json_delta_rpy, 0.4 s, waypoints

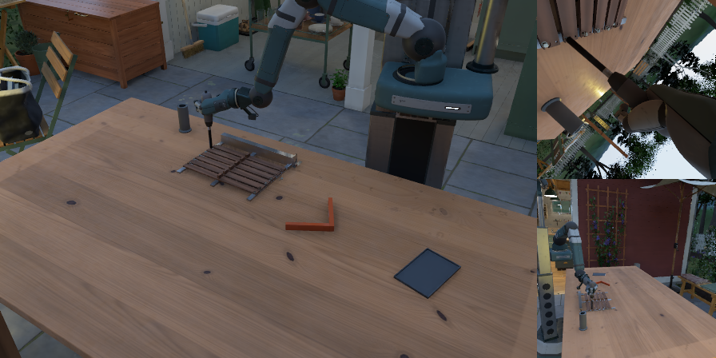R 88 -689 166, -53 -84 -14, 85 -51 -12, 0, tips 35 63 103, 20 37 68, 5 35 70. Base. Camera 1469 41 880, -79 -28 -55, -32 95 -1

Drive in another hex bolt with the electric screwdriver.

{"arm": {"position": {"x": -0.4, "y": 0.4, "z": -1.2}, "rotation": {"roll": -0.2, "pitch": 0.0, "yaw": -0.3}, "thumb": {"thumb_x": -0.1, "thumb_y": 1.8, "thumb_z": -0.7}, "index": {"index_x": 0.2, "index_y": 8.9, "index_z": -9.1}, "middle": {"middle_x": 0.1, "middle_y": 8.1, "middle_z": -14.7}}}
